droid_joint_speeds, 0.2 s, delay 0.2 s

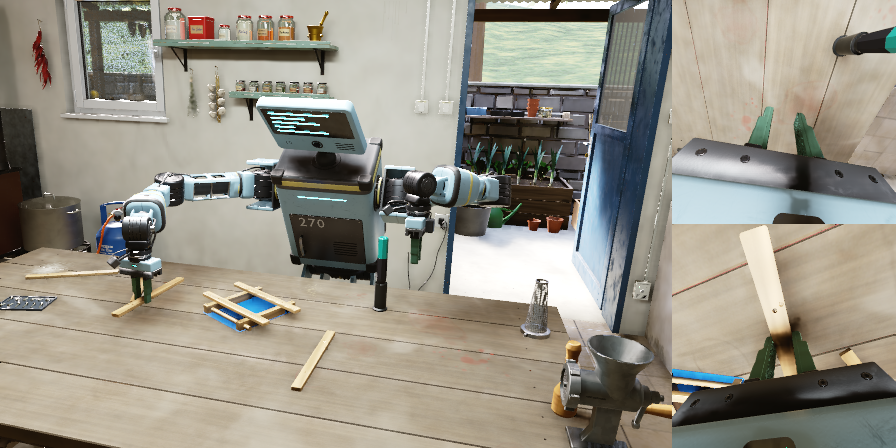R joints 125 51 -104 72 -84 80 25, 600 -418 72, 0 0 -100, -10 -100 0, 24. L joints 147 69 -101 118 -78 97 -46, 440 344 224, 4 2 -100, -100 9 -4, 30. Torso joints 352. Base. Camera 1840 442 691, -94 -22 -26, -24 97 3

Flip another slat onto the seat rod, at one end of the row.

[0.08, 0.01, 0.04, 0.00, 0.01, 0.11, -0.01, 1.00, 0.21, 0.46, 0.25, 0.24, -0.07, 0.23, -0.79, 0.73, 0.000, 0.000, 0.000, 0.00]
